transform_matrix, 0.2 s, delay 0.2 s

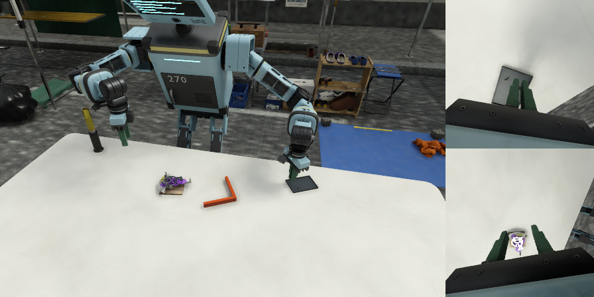R 540 -106 223, 0 0 -100, -95 -32 0, 48. L 418 541 47, -2 -1 -100, -82 -57 2, 6. Base. Camera 1319 462 818, -79 -19 -59, -23 97 -1
right matrix: 0.323 -0.946 0.004 0.540 -0.946 -0.323 0.001 -0.106 0.000 -0.004 -1.000 0.223; gripper: 0.048
left matrix: 0.567 -0.824 -0.021 0.418 -0.824 -0.567 -0.010 0.541 -0.003 0.023 -1.000 0.047; gripper: 0.006
base: 0.000 0.000 0.000

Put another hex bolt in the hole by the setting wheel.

right matrix: 0.323 -0.946 0.003 0.540 -0.946 -0.323 0.001 -0.106 0.000 -0.003 -1.000 0.223
left matrix: 0.468 -0.883 -0.033 0.433 -0.864 -0.449 -0.227 0.463 0.186 0.135 -0.973 0.059; gripper: 0.000
